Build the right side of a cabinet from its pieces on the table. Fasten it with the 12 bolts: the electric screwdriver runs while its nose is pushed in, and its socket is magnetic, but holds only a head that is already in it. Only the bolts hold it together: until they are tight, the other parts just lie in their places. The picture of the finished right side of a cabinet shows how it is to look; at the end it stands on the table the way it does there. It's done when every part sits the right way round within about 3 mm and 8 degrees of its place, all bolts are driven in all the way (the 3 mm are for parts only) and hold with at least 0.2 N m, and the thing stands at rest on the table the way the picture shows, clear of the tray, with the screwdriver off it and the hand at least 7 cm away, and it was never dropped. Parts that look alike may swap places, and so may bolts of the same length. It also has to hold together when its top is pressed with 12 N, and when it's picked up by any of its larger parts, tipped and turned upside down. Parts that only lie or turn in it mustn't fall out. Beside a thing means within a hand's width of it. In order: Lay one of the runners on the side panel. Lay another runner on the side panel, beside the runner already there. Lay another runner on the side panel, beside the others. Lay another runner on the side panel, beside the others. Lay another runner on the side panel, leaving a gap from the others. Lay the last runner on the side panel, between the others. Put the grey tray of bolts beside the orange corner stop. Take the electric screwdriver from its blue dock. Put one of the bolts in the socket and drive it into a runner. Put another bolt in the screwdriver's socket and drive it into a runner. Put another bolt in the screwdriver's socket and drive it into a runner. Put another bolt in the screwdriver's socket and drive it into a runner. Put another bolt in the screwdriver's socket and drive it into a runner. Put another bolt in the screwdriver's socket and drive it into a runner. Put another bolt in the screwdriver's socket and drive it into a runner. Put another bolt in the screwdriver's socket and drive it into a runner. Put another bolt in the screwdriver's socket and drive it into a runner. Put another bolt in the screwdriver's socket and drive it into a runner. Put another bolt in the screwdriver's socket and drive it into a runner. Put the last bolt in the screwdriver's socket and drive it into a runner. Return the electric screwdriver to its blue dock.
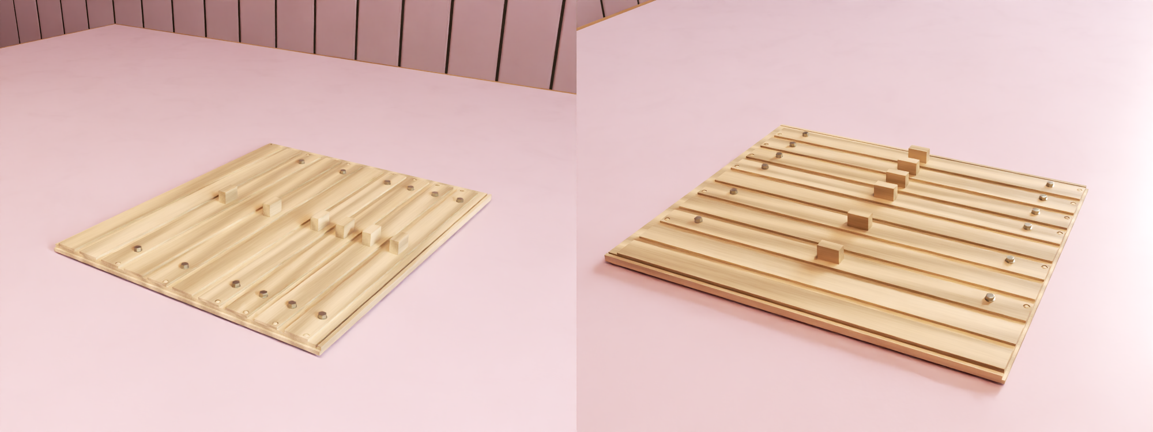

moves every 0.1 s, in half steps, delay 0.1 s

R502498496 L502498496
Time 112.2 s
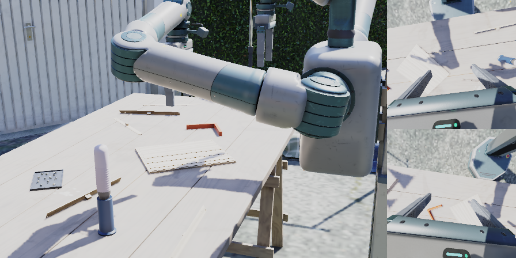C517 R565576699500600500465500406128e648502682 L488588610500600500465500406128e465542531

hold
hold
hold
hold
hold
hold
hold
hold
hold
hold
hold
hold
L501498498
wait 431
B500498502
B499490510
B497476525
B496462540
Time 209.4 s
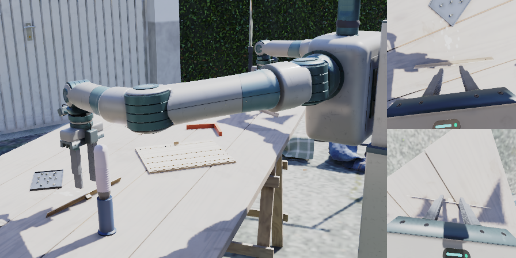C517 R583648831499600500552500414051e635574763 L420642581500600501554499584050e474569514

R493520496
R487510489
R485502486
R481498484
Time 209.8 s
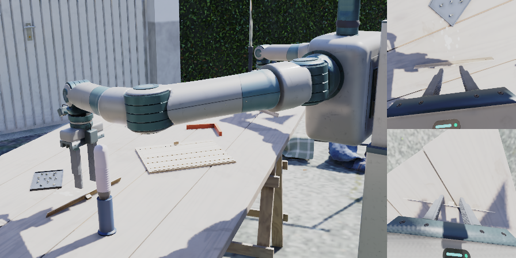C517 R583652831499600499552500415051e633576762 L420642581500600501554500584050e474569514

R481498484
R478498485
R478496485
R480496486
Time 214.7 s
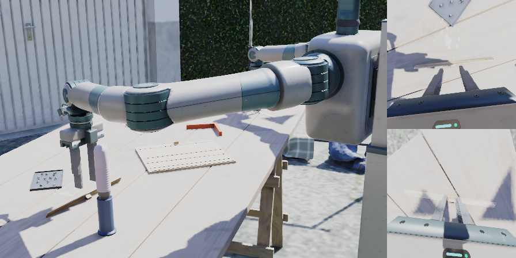C517 R575653826500600500551500414030e631576762 L420642581500600501554500584050e474568515

R501498498
hold
hold
hold
hold
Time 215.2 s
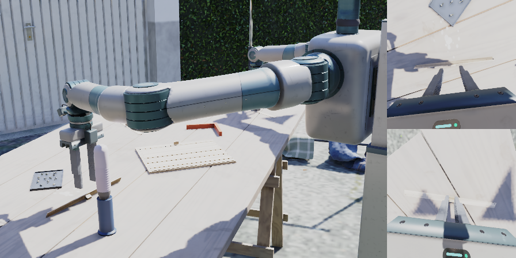C517 R575654826500600499551500414017e631575762 L420642581500600501554500584050e474568515

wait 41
L503498499
R503490499 L510492503
R503480499 L522480509
R497466492500504500500 L540462518
R491456482500506500500 L558444527
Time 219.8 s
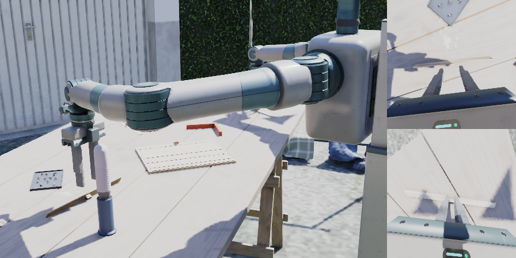C517 R575652826500600500551500414017e631575762 L421640582500600501554500584050e474567514

R476456463500514500500 L573430534
R460464442500522500500 L583424539
R444478419500532500500 L586422543
R437488402500538500500 L587420545
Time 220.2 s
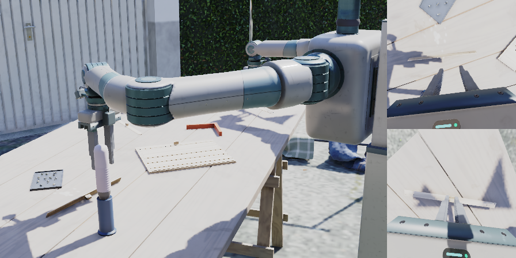C517 R570646820500600500542500409017e634572763 L433629588499600501554500584050e474564512

R431492392499540502500e498498499 L586418547
R429494387497542501500 L586416547
R426494388497542501500 L586414547
R425496389497542501500 L587418545
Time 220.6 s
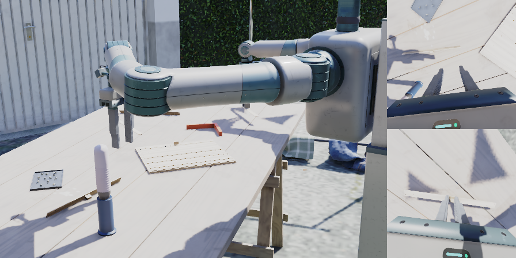C517 R559644802500600501520501402017e635572763 L447615596499600501554500584050e474559514

R425494391498542499500e459504497 L584418546
R426492392498542499500 L584420546e487466549
R426492392500542500500 L583422544
R426492392499542502500 L580424542
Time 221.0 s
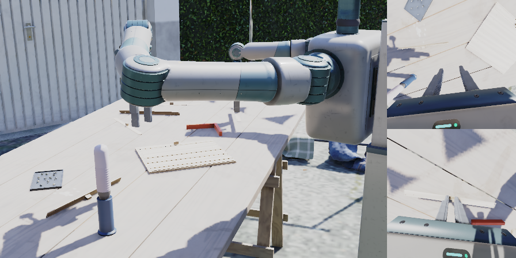C517 R546644784500600500495500400017e630573762 L461602604499600501554500584050e472554520

R425494389499542502500 L566436533
R426496388497542501500e430506488 L550452525
R426496388498542499500 L529470514
R425496387500542500500
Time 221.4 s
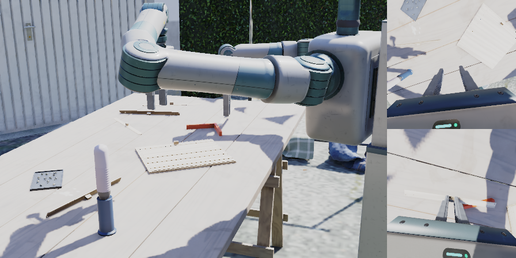C517 R534643765500600500471500404017e620574761 L472592610499600501554500584050e470547527

R425496387500542500500
R425494387499542502500
R424496388499542502500e411506467
R425496389499542502500
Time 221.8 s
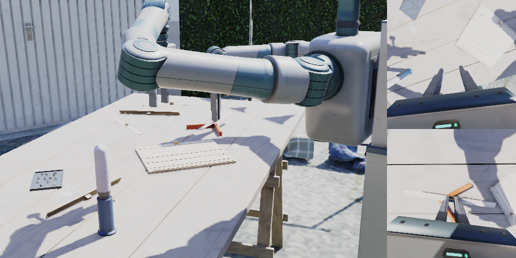C517 R521643746500600500448500415017e607575757 L473591610500600501554500584050e470546528

R425496391500542500500
R427496390500542500500
R426494392499542502500e404506450
R426494392499542502500
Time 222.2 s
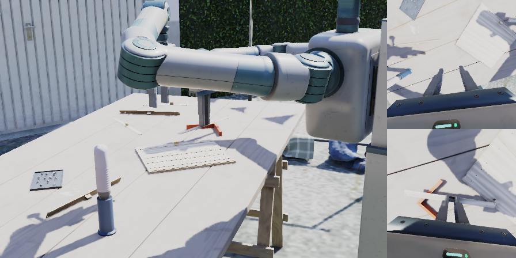C517 R508642728500600501429501430017e592576751 L473591610500600501554500584050e470545528

R425492394499542502500
R424492393499542502500
R424492393499542502500e407500427
R426496396500540500500
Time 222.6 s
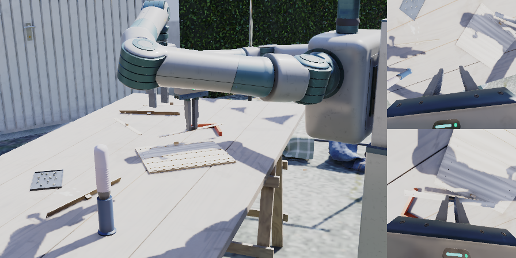C517 R495641710500600500414500450017e577576741 L473591610500600501554499584050e470546528

R438504409500534500500
R451516427499528502500
R470524452501520503500
R484526474
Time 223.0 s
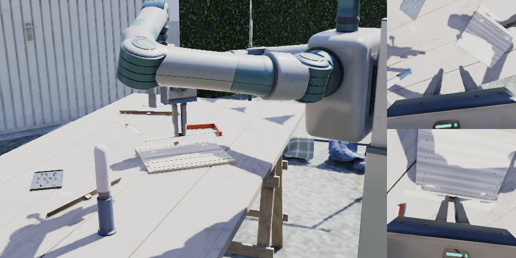C517 R485643694501600500405501468017e563577729 L472591610500600501554499584050e470545528

R496524491
R501518498
hold
R504506502
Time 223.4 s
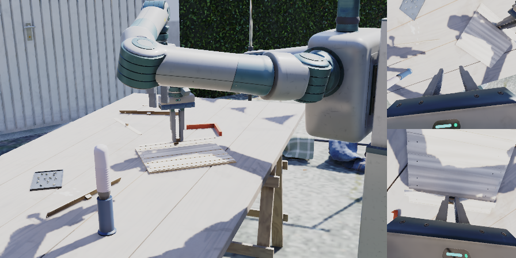C517 R483647692500600500404500471017e561580726 L473591610500600501554499584050e470545528

hold
hold
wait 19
R503500499
R503504499
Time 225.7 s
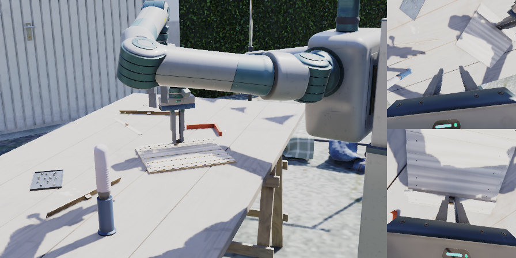C517 R483648692500600500404500471017e562580726 L473591610500600501554499584050e470545528

R504510497
R504514497
R503514499
R503512499
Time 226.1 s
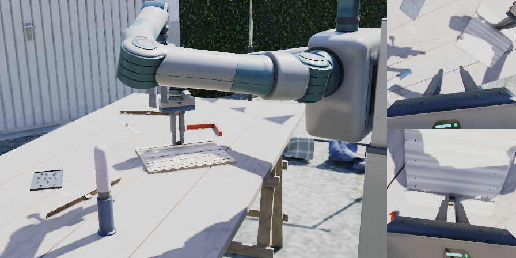C517 R483650692500600500404500471017e562581726 L473591610500600501554499584050e470545528

R504510502
R504508500
R504506500
R503504499
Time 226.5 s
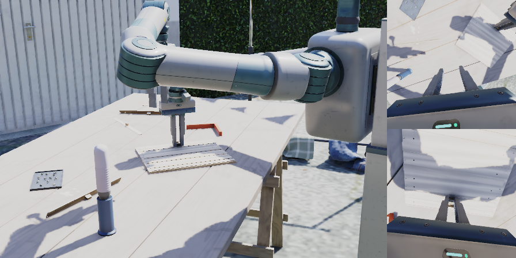C517 R483652692500600500404500471017e562583726 L473591610500600501554499584050e470545528

hold
hold
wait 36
R503502499500500500515 L501500498
L492508494
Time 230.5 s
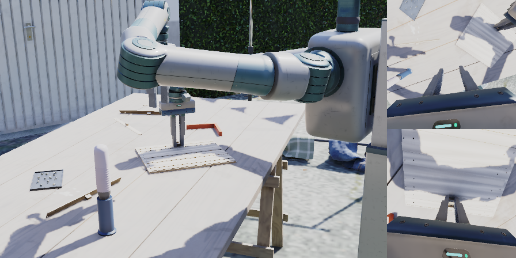C517 R483652692500600501404500471017e562583726 L473591610500600501554499584050e470545528

R503498499 L476520486
R502486501 L457536474
R504472502 L440550463
R509456504 L426562456
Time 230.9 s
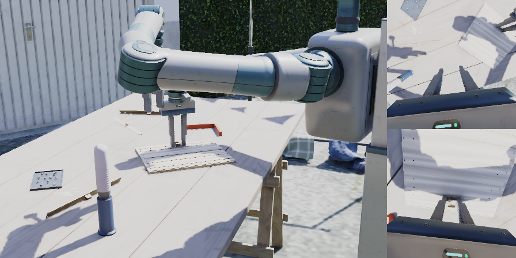C517 R483651692500600501404500471032e562583725 L468595607500600501554499584050e470547526

R519442507 L420572454
R540432518 L418574453
R562430528 L418574453
R582430543e560466563 L418576453
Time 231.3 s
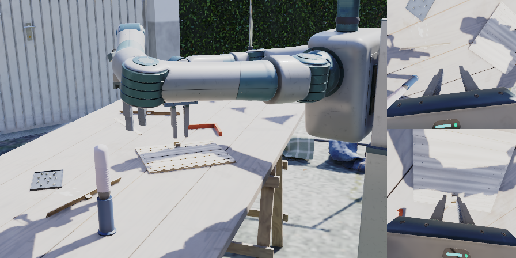C517 R487642694500600501404500471032e563579728 L454607599501600501554499584050e472554519

R594430549498500499500 L418576455
R600430554 L417578452e505526485
R602430555 L417576452
R603428553 L417576452
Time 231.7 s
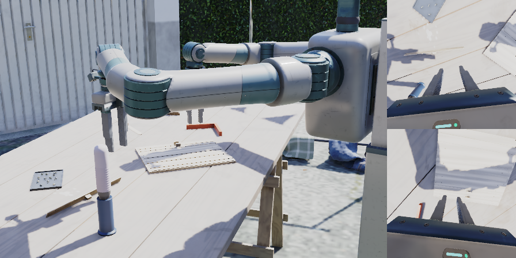C517 R502630702499600501404499471032e575573740 L440620591501600501554499584050e474560514

R604430552 L418574455
R606428552e588460553 L421570461
R606428552e594440549 L430564465e495522515
R607432555 L448554474
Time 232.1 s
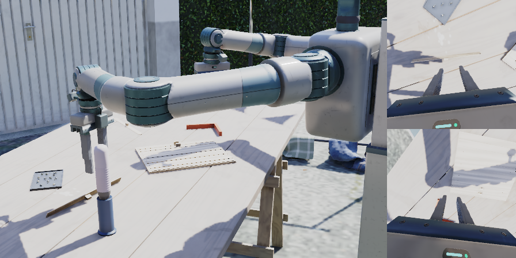C517 R519619711499600501404499471032e590567751 L426633583501600501554499584050e474564513

R605430554 L466538483
R605434554e598462533 L485528490
R600434554e600448527 L495516497
R600434554e603440522 L500508500
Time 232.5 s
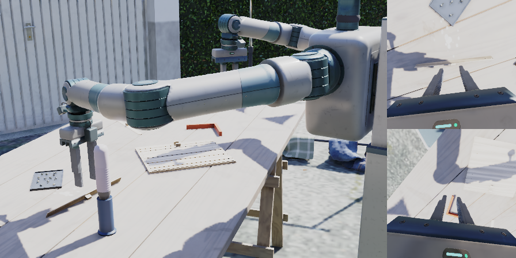C517 R536607720499600500404499471032e608559758 L420641580501600501554499584050e474566515

R599434553
R596434550 L502502501
R590440544e589466504
R573452536e576464500 Le496506507
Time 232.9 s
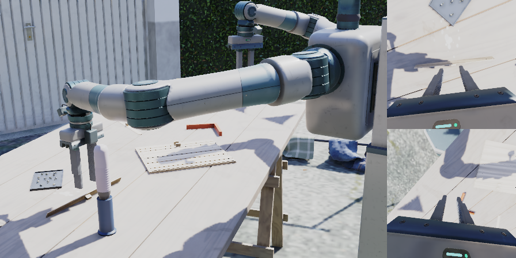C517 R552596729499600500404499471032e626550762 L420642580500600501554499584050e474566515

R555466525
R531478513
hold
hold
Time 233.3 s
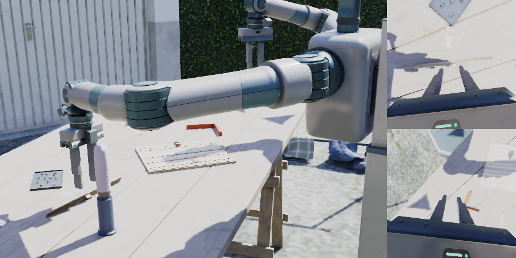C517 R560591734499600500404500471032e637545762 L420642580500600501554500584050e474567515

hold
hold
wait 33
L504500500
L509508500500502500500
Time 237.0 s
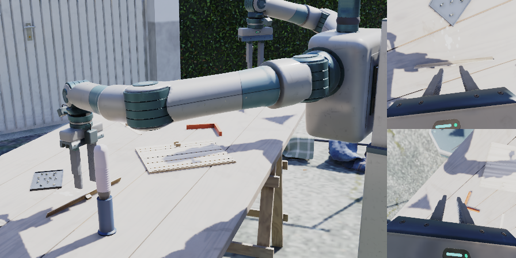C517 R560591734500600500404500471032e638545762 L420642580500600501554500584050e474567515

L516520499
L523534498500504500500
L523540498500506500500
L516542499
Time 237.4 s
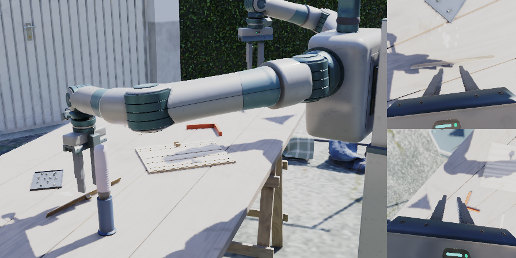C517 R560591734500600500404500471032e638545762 L422646580500600501555500584050e474568514

L505536503
L494524508
L486514511
L482506513
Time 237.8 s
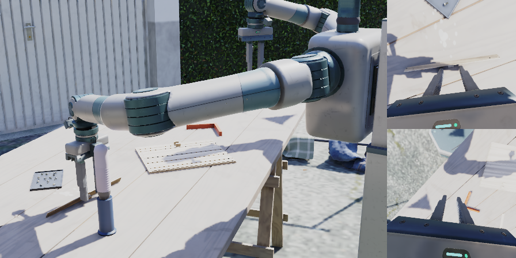C517 R560591734500600500404500471032e638545762 L422652581500600500556499583050e474570514

L479500516
L478498518
L478496518
L479498516
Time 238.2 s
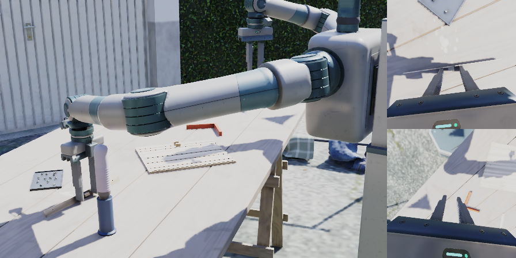C517 R560591734500600500404500471032e638545762 L418652584500600501556499583050e472571518

L482498513
L486498511
L492496507
hold
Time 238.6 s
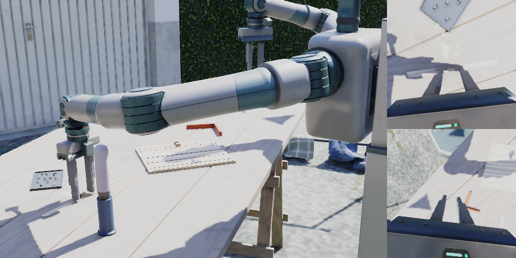C517 R560591734500600500404500471032e638545762 L415653586500600501556499583050e471572522

hold
hold
hold
hold
L502498501
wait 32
L501498498500500500480
L501500498
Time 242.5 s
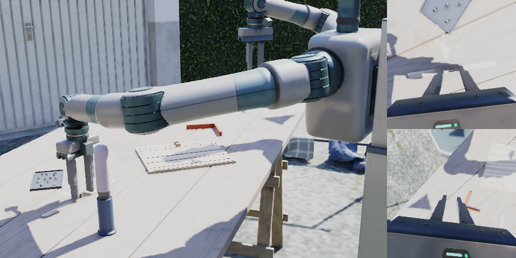C517 R560591734500600500404500471032e638545762 L415652586500600501556499583050e471572523

L500502500
L500504500
L500506500
hold
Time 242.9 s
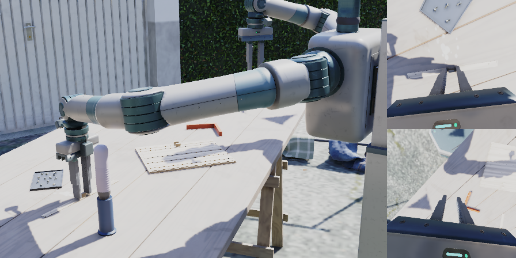C517 R560591734500600500404500471032e638545762 L415653586500600501556499583030e470572523

hold
L503498499499500502470
hold
hold
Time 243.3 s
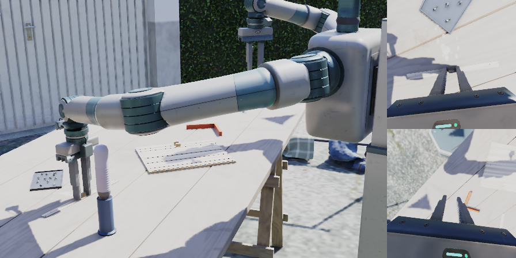C517 R560591734500600500404500471032e638545762 L415654586500600500556500583028e470572523

hold
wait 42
L502498501
Le495480511
Le494466513
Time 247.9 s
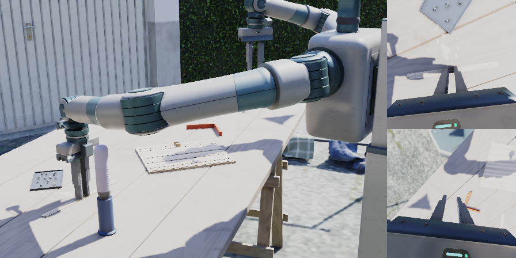C517 R560591734500600500404500471032e638545762 L415654586500600500556500583017e471572523

Le493454514
Le492454516
Le494454517
Re496504500 Le493456519
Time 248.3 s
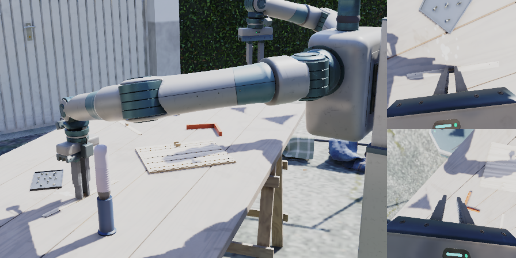C517 R560591734500600500404500471032e638545762 L415654587500600500556500583017e470566525

L503498499500500500500e494454521
L503498499e495456524
Le496454527
Re496506500 Le495454529
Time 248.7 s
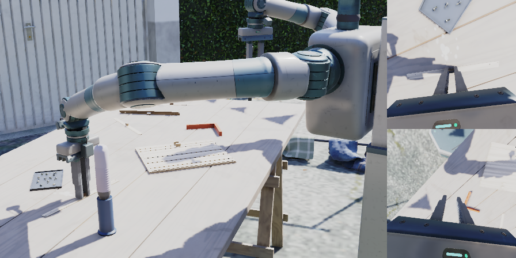C517 R560591734500600500404500471032e638544762 L415654587500600500556500583017e469558527

Le496454531
Le496452536
Le497456538
Le498456539
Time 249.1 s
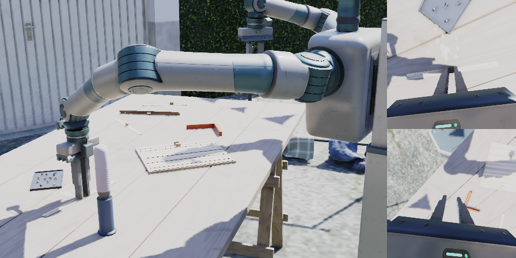C517 R560591734500600500404500471032e637545762 L415654587500600501556500583017e468549531

Le497458541
hold
L501496498
Le497496514
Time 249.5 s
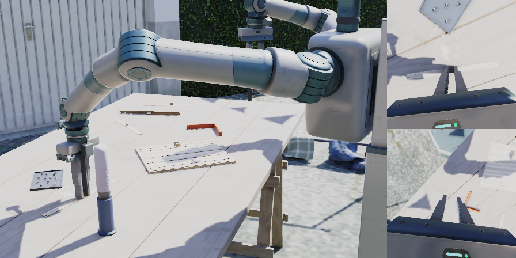C517 R560591734500600500404500471032e637545762 L415654587500600500556500583017e468542536

L501498498
hold
hold
hold
hold
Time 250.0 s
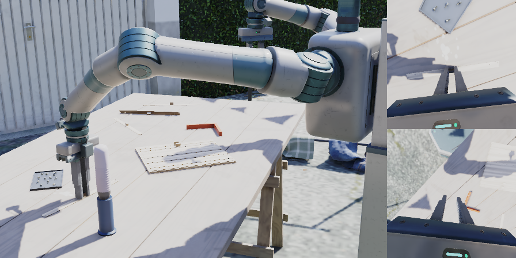C517 R560591734500600500404500471032e638545762 L415654586500600500556500583017e468541537

hold
L503488499
L504476502e501502494
L508462506500502500500e503500486
L516456517500504500500e504502484
L533460541500508500500e501506494
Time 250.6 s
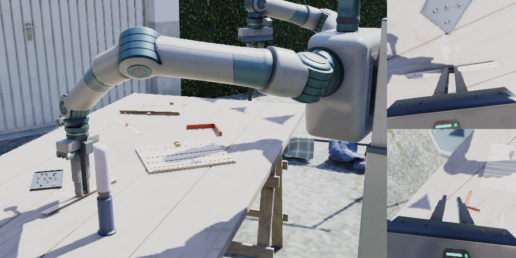C517 R560591734500600500404500471032e638545762 L415651587500600500556500583017e469541536

L550468565500512500500e496514503
L566480587500518500500e492526516
L574488599500520500500e488538525
L580494604501522498500e485546535
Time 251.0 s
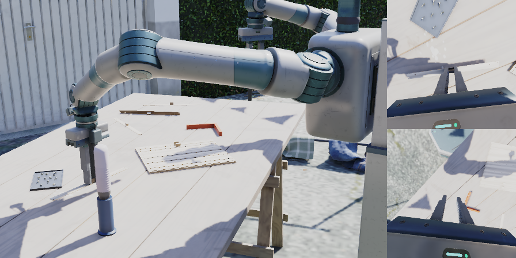C517 R560591734500600500404500471032e638545762 L422645596499600500562500579017e469542535

L581492607501522498500
L582494610501522498500
L581496612500522500500
L582496610500522500500
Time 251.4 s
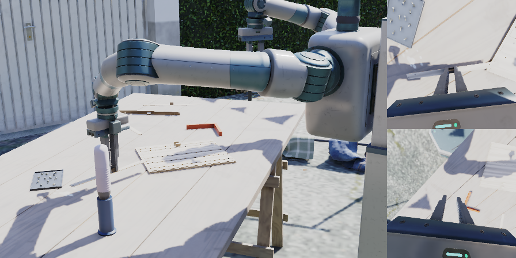C517 R560591734500600500404500471032e638545762 L434644614500600500571500570017e466547541

L583494608502522501500
L583494608503520499500
L581494607503520499500
L580494609501522498500
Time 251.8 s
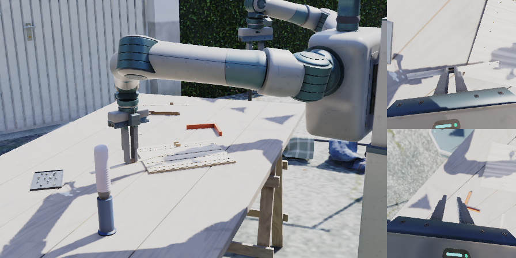C517 R560591734500600500404500471032e638545762 L448644633500600500580500561017e465546556

L577492610500522500500e511496608
L580492609500522500500
L581490607502522501500
L581492607502522501500
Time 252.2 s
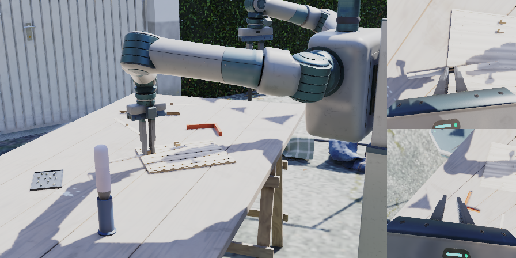C517 R560591734500600500404500471032e638545762 L461643652500600500587500550017e466545573

L578494608502522501500
L577496610501522498500e534508615
L578498608501520498500
L571504596500518500500
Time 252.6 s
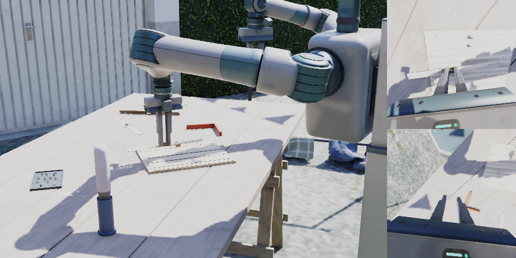C517 R561591734500600500404500471032e638545762 L474642671500600500592500538017e470546591

L560510577502516501500
L540518549
L522524524
L508522506
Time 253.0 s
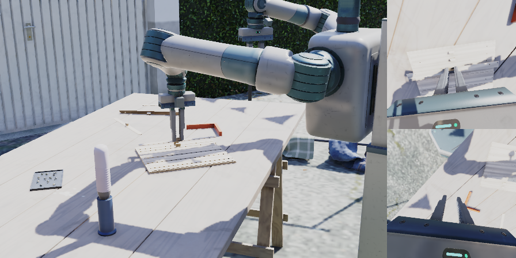C517 R561591734500600500404500471032e637545762 L484644686500600500596500529017e476548606

L502518501
L501510498
L501506498
hold
